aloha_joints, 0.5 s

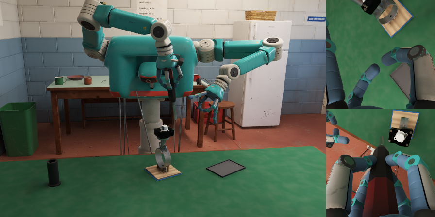R joints 117 24 -95 78 134 -70 172, 410 60 372, -14 19 -97, -27 -95 -14, 21, tips 0 -17 123, 18 0 122, 0 17 123, -16 0 123. L joints 57 87 -74 140 -111 30 -83, 357 201 247, 33 -60 -73, -91 -42 -7, 9, tips 0 11 111, 90 0 114, 0 -11 111, -90 0 114. Torso joints 509. Base. Camera 1522 -62 587, -96 8 -27, 8 100 1
[0.992, 1.522, -1.283, 2.440, -1.938, 0.522, -1.456, 0.07, 0.000, 0.011, 0.111, 0.090, 0.000, 0.114, 0.000, -0.011, 0.111, -0.090, 0.000, 0.114, 2.045, 0.419, -1.665, 1.367, 2.334, -1.218, 3.006, 0.17, 0.000, -0.017, 0.123, 0.018, 0.000, 0.122, 0.000, 0.017, 0.123, -0.016, 0.000, 0.123, 0.509, 0.000, 0.000, 0.000]

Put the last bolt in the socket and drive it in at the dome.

[0.987, 1.517, -1.285, 2.436, -1.948, 0.520, -1.453, 0.07, 0.000, 0.010, 0.111, 0.094, 0.000, 0.110, 0.000, -0.011, 0.111, -0.094, 0.000, 0.110, 2.306, 0.328, -1.944, 1.455, 2.472, -1.101, 3.003, 0.05, 0.001, 0.002, 0.111, -0.012, 0.005, 0.102, 0.003, -0.013, 0.101, 0.012, 0.005, 0.104, 0.511, 0.000, 0.000, 0.000]
